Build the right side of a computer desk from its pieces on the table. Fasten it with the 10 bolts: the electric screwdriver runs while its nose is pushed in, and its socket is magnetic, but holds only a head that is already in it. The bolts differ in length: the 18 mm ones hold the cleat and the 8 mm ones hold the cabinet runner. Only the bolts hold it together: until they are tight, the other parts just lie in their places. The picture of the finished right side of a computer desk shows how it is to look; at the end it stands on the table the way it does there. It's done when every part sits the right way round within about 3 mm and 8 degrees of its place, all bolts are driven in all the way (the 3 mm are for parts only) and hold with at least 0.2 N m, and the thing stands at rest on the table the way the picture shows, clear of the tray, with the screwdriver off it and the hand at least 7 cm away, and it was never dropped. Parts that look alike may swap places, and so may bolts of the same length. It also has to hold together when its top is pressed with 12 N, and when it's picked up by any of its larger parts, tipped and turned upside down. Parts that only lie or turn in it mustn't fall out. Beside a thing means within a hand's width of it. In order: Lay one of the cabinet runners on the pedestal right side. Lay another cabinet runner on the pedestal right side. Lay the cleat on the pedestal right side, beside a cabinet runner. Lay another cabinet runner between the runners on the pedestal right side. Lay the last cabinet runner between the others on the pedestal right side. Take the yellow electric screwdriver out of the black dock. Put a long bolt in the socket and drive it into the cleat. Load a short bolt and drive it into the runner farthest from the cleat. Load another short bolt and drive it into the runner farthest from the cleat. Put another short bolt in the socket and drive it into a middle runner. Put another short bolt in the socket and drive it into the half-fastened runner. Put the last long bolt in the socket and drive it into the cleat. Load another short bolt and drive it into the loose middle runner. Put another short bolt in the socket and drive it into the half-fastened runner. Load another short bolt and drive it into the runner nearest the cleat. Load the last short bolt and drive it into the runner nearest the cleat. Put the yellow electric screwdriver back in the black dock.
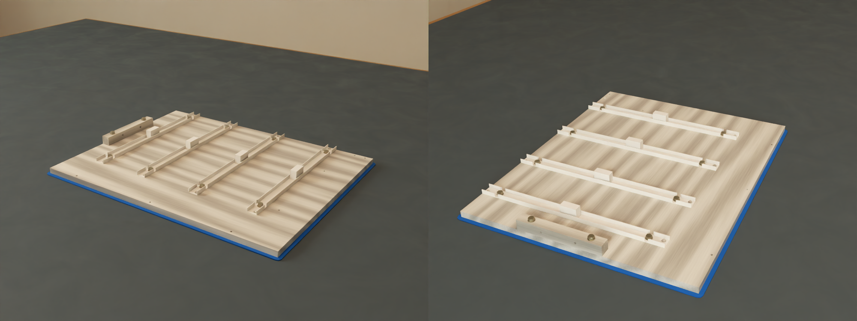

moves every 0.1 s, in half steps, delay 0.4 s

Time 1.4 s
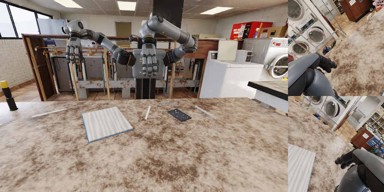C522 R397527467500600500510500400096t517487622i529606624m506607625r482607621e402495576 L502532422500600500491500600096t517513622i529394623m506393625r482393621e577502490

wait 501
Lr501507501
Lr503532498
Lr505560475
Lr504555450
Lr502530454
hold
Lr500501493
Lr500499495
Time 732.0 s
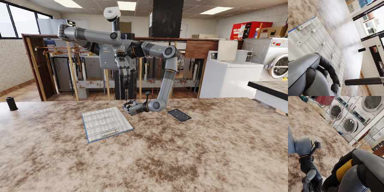C522 R473553452502600496533495406027t516527623i526570624m506570624r486542556e376489487 L473594451437500578569453555000t517461607i524450609m506456570r487459562e545516477

Ri500484495m499482493
Ri500483496m499482493
Ri500483496m499482493
Ri500484496m499482493 Lt501498499
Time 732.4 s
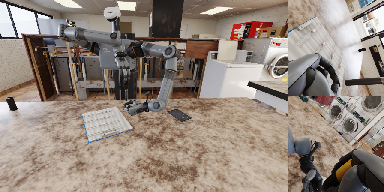C522 R473553452502600496533495406027t517527623i526570624m506570624r486542556e376489487 L473594451437500578569453555000t517461607i524450609m506456570r487459562e545516477

Ri500483495m499482493
Ri500483495m499482493
Ri500483495m499482493
Ri500484495m499482493
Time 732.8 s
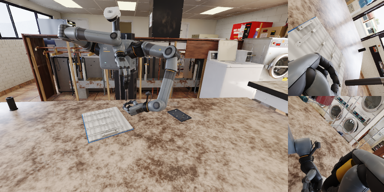C522 R473553452502600496533495406027t517527623i526570625m506570624r486542556e376489487 L473594451437500578569453555000t517461607i524450609m506456570r487459562e545516477

Ri500484495m499482493
Ri500484495m499482493
Ri500484495m499482492
Ri500484495m499482492
Ri500484496m499482493
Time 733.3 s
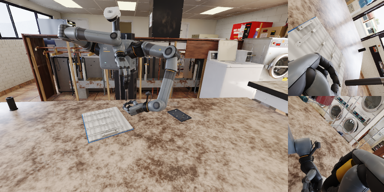C522 R473553452502600496533495406027t517527623i526570625m506570624r486542556e376489487 L473594451437500578569453555000t517461607i524450609m506456570r487459562e545516477

Ri500484495m499482493
Ri500484495m499482493
R501500503i500484496m499482493
R503506504i500484496m499482493
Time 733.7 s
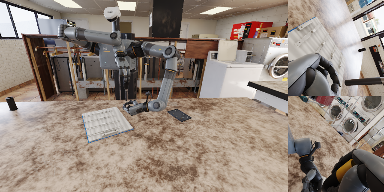C522 R473553452502600496533495406027t517527623i526570624m506570624r486542556e376489487 L473594451437500578569453555000t517461607i524450609m506456570r487459562e545516477

R505510504i500484496m499482493
R505508504i500483496m499482493 L499498502
R501504503i500483495m499482492
R497502501i500483495m499482493
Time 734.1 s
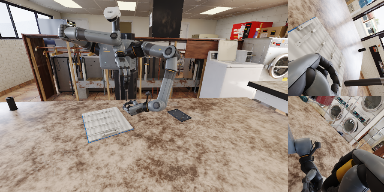C522 R473554452502600496533495406027t517527623i526570624m506570624r486542556e376489487 L473594451437500578569453555000t517461607i524450609m506456570r487459562e545516477

R498502499i500483495m499482493
R499502497i500484495m499482492
R501500498i500484495m499482492
R501500503500496500500i500484495m499482492
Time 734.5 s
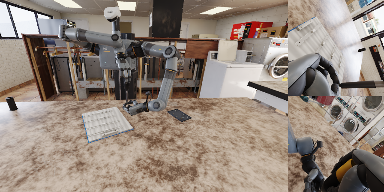C522 R474555452502600496533495406027t517527623i526570625m506570624r486542556e377490487 L473594451437500578569453555000t517461607i524450609m506456570r487459562e545516477

R500498504500494500500i500484495m499482493
R495500502500494500500i500484495m499482493
Ri500484495m499482493
R501500498498496499500i500484495m499482493
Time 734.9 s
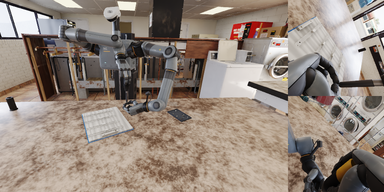C522 R474556452502600496535496406027t517527623i526570624m506570624r486542556e377490487 L473594451437500578569453555000t517461607i524450609m506456570r487459562e545516477

R505498498i500484496m499482493
R503498504500500500500i500484496m499482493
R500498504500502500500i500484496m499482493
R497498501500504500500i500483495m499482493
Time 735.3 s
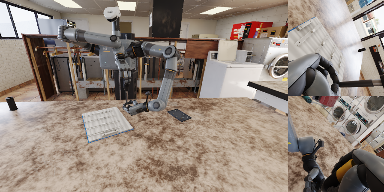C522 R473556452503600496538495408027t517527623i526570624m506570624r486542556e376490487 L473594451437500578569453555000t517461607i524450609m506456570r487459562e545516477

R496498498500506500500i500483495m499482493
R501498498500506500500i500483495m499482493
R504498500500506500500i500484496m499482493
R503498504500506500500i500483496m499482493
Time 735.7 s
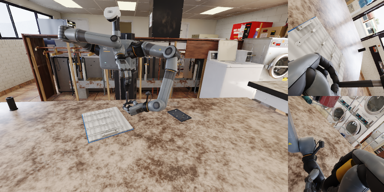C522 R474556452503600496537495407027t517527623i526570624m506570624r486542556e376490487 L473594451437500578569453555000t517461607i524450609m506456570r487459562e545516477

R498498504500506500500i500483496m499482493
R496500500500506500500i500483495m499482493
R495500496500506500500i500483495m499482493
R501500498i500483495m499482493
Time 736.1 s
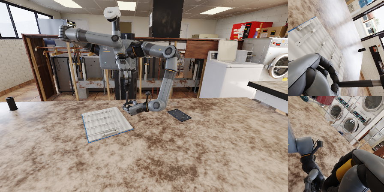C522 R474556452502600496532495406027t517527623i526570625m506570624r486542556e378490487 L473594451437500578569453555000t517461607i524450609m506456570r487459562e545516477

R503500504i500484495m499482493
R499500506i500484495m499482493
R496498505i500484495m499482493
R496498500500496500500i500484496m499482493
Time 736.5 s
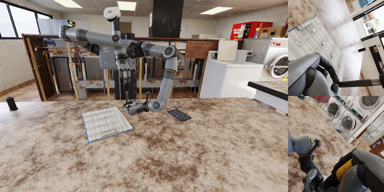C522 R474556451502600496529496404027t517527623i526570625m506570624r486542556e378490487 L473594451437500578568453555000t517461607i524449609m506456570r487459562e545516477

R497498496500494500500i500484496m499482493
R501498498500494500500i500484496m499482493
R501498503500494500500i500483495m499482493
Rt505533487i500483495m499482493
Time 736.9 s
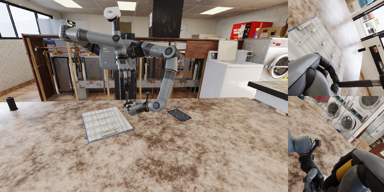C522 R473556452502600496530495405027t517527623i526570624m506570624r486542556e378490487 L473594451437500578569453555000t517461607i524449609m506456570r487459562e545516477

Ri500483495m499482493 Li500502498
R500494500i500483495m499482492
R500492500i500483495m499482492
R502488501i500483495m499482493
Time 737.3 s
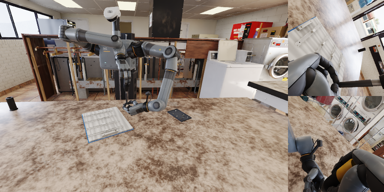C522 R474556452502600496533496406027t517527623i526570624m506570624r486542556e377490487 L473594451437500578569453555000t517461607i524449609m506456570r487459562e545516477

R500486500i500483495m499483493 Lt501499500
R499484497t504534486i500484495m499483493
R498486495i500484495m499483493
R498490495i500484495m499483493
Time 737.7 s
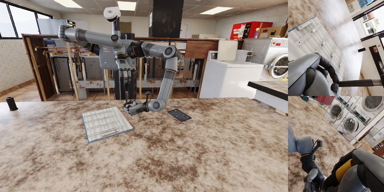C522 R474555452502600496533496406027t518527623i526570624m506570623r486542556e377490487 L473594451437500578569453555000t517461607i524449609m506456570r487459562e545516477

R497494496i500484495m499483493
Ri500484495m499483493
Ri500484495m499483493
Ri500484495m499483493
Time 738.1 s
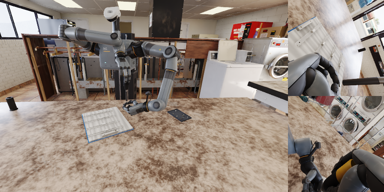C522 R473553451502600496533496406027t518527623i526570624m506570623r486542556e377489487 L473594451437500578569453555000t517461607i524449609m506456570r487459562e545516477

Rt503534486i500484495m499483493
Ri500484496m499483493 L500500500
Ri500484496m499483493
Ri500484496m499483493
Ri500484495m499483493
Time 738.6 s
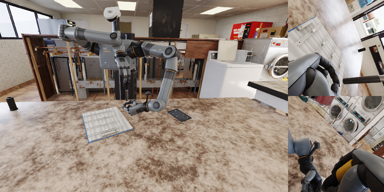C522 R473553451502600496533496406027t518527623i526570624m506570623r486542556e376489487 L473594451437500578569453555000t517461607i524449609m506456570r487459562e545516477

Ri500484495m499483493
Ri500484495m499483493
Ri500484496m499483493
Ri500484496m499483493
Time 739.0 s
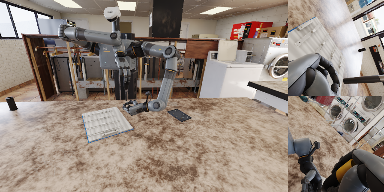C522 R473553451502600496533496406027t517527623i526570624m506570623r486542556e376489487 L473594451437500578569453555000t517461607i524449609m506456570r487459562e545516477

Ri500484496m499483493
Ri500484495m499483493
Ri500484495m499483493
Ri500484495m499483493
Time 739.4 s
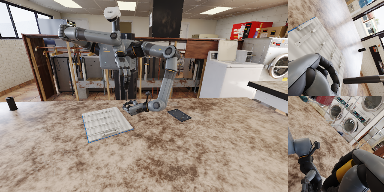C522 R473553451502600496533496406027t517527623i526570624m506570623r486542556e376489487 L473594451437500578569453555000t517461607i524449609m506456570r487459562e545516477

Rt505534486i500484495m499483493
Ri500484496m499483493
Ri500484496m499483493
Ri500484495m499483493
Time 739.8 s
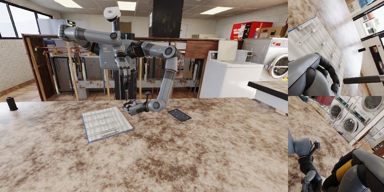C522 R473553451502600496533496406027t517527623i526570624m506570623r486542556e376489487 L473594451437500578569453555000t517461607i524449609m506456570r487459562e545516477

Ri500483495m499483493
Ri500484495m499483493
Ri500484495m499483493
Ri500484495m499483493
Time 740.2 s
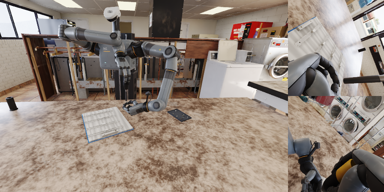C522 R473553451502600496533496406027t517527623i526570624m506570623r486542556e376489487 L473594451437500578569453555000t517461607i524449609m506456570r487459562e545516477

Ri500484496m499483493
Ri500484496m499483493
Ri500484496m499483493
Ri500483495m499483493
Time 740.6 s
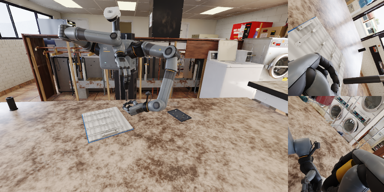C522 R473553451502600496533496406027t517527623i526570624m506570623r486542556e376489487 L473594451437500578569453555000t517461607i524449609m506456570r487459562e545516477

Ri500483495m499483493
Ri500484495m499483493
Ri500484495m499483493
Ri500484495m499483493
Rt504534486i500484495m499483493
Ri500484496m499483493
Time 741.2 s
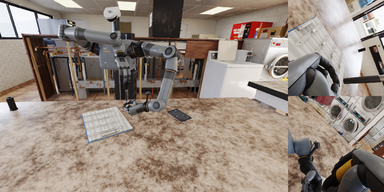C522 R473553451502600496533496406027t517527623i526570624m506570623r486542556e376489487 L473594451437500578569453555000t517461607i524449609m506456570r487459562e545516477

Ri500484496m499483493
Ri500484496m499483493
Ri500484495m499483493
Ri500484495m499483493
Ri500484495m499483493
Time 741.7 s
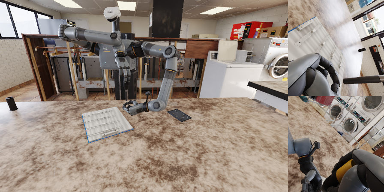C522 R473553451502600496533496406027t517527623i526570624m506570623r486542556e376489487 L473594451437500578569453555000t517461607i524449609m506456570r487459562e545516477

Ri500484496m499483493
Ri500484496m499483493
Ri500484496m499483493
Ri500484495m499483493
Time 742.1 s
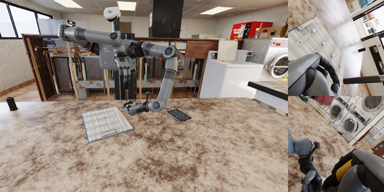C522 R473553451502600496533496406027t517527623i526570624m506570623r486542556e376489487 L473594451437500578569453555000t517461607i524449609m506456570r487459562e545516477

Ri500484495m499483493
Ri500484495m499483493
Ri500484496m499483493
Ri500484496m499483493
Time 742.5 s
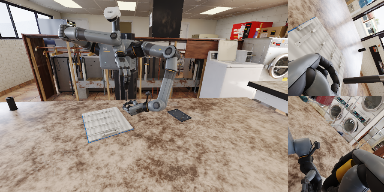C522 R473553451502600496533496406027t517527623i526570624m506570623r486542556e376489487 L473594451437500578569453555000t517461607i524449609m506456570r487459562e545516477

Ri500484496m499483493
Ri500484495m499483493
Ri500484495m499483493
Ri500484495m499483493
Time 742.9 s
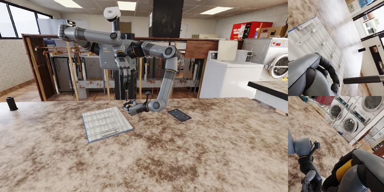C522 R473553451502600496533496406027t517527623i526570624m506570623r486542556e376489487 L473594451437500578569453555000t517461607i524449609m506456570r487459562e545516477

Ri500484496m499483494
Ri500484496m499483494
Ri500484496m499483493
Ri500483495m499482493
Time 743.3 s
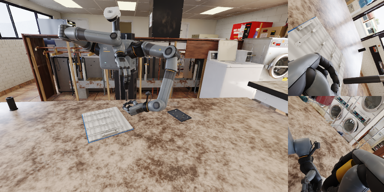C522 R473553451502600496533496406027t517527623i526570624m506570623r486542556e376489487 L473594451437500578569453555000t517461607i524449609m506456570r487459562e545516477

Ri500483495m499482493 Li500503498
Ri500483495m499482493 L499500502504498502500
Ri500483495m499482493 L499500502507496503500
Ri500483495m499482493 L502500501510494503500
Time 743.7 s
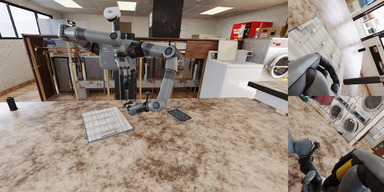C522 R473553451502600496533496406027t517527623i526570624m506570624r486542556e376489487 L473594451437500578569453555000t517461607i524449609m506456570r487459562e545516477

Ri500483495m499482493 L502500501512494503500
Ri500483496m499482493 L501500503510496503500
Ri500483496m499482493
Ri500483495m499482493 L499500502500500500500
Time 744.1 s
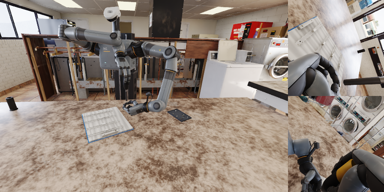C522 R473553451502600496533496406027t517527623i526570624m506570624r486542556e376489487 L473594451435496576568452555000t517461607i524449609m506456570r487459562e545517477

Ri500483495m499482493
Ri500483495m499482493
Ri500484495m499482493
Ri500484495m499482493
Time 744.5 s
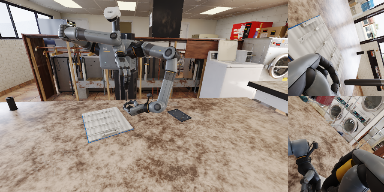C522 R473553451502600496533496406027t517527623i526570625m506570624r486542556e376489487 L473594451434491574567450554000t517461607i524449609m506456570r487459562e545518477

Ri500483495m499482493
Ri500483495m499482493
Ri500484495m499482492
Ri500484495m499482492
Ri500484495m499482493
Ri500484496m499483493
Ri500484496m499483493
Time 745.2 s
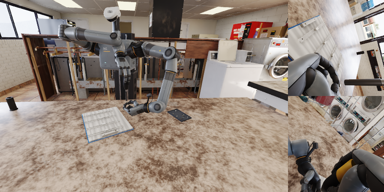C522 R473553451502600496533496406027t517527623i526570624m506570624r486542556e376489487 L473594451434491574568450554000t517461607i524449609m506456570r487459562e545518477

Ri500484496m499483493
Ri500483495m499482493
Ri500483495m499482493
Ri500483495m499483493
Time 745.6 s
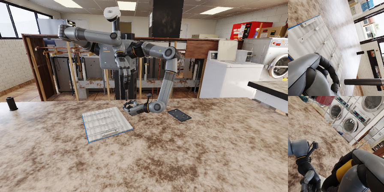C522 R473553451502600496533496406027t517527623i526570624m506570624r486542556e376489487 L473594451434491574568450554000t517461607i524449609m506456570r487459562e545518477

Ri500484495m499483493
Ri500484495m499482493
Ri500484495m499482493
Ri500484496m499483493
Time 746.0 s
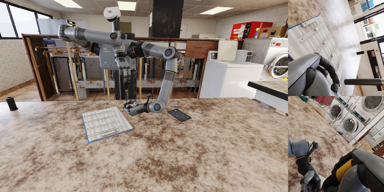C522 R473553451502600496533496406027t517527623i526570624m506570624r486542556e376489487 L473594451434491574568450554000t517461607i524449609m506456570r487459562e545518477

Ri500484496m499483493
Ri500484496m499483493
Rt503533486i500483495m499482493
Ri500483495m499482493
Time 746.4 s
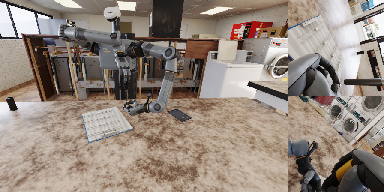C522 R473553451502600496533496406027t517527623i526570624m506570624r486542556e376489487 L473594451434491574568450554000t517461607i524449609m506456570r487459562e545518477

Ri500483495m499482493
Ri500484496m499482493
Ri500484496m499482493
Ri500484496m499482493
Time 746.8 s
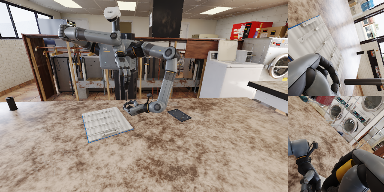C522 R473553451502600496533496406027t516527623i526570624m506570624r486542556e376489487 L473594451434491574568450554000t517461607i524449609m506456570r487459562e545518477

Rt505533486i500484495m499482492
Ri500484495m499482492
Ri500484495m499482492
Ri500484496m499482493
